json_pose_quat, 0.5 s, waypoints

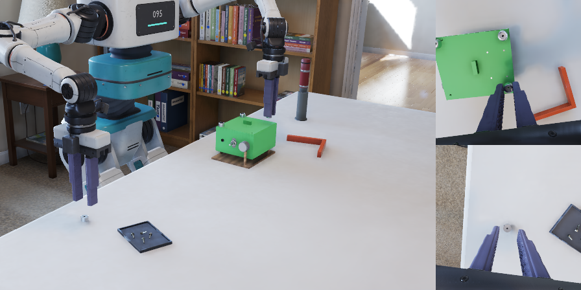R 380 -592 60, 0 0 -100, 100 0 0, 34. L 526 73 136, 0 0 -100, 0 100 0, 17. Camera 1226 -1449 615, -47 81 -34, 86 51 3
{"right": {"position": [0.380, -0.592, 0.060], "rotation": [0.002, -0.706, -0.708, -0.001], "gripper": 0.034}, "left": {"position": [0.526, 0.073, 0.136], "rotation": [0.000, 0.001, -1.000, 0.002], "gripper": 0.017}}

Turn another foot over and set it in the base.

{"right": {"position": [0.380, -0.591, 0.060], "rotation": [0.001, -0.706, -0.708, 0.000]}, "left": {"position": [0.528, 0.073, 0.134], "gripper": 0.000}}
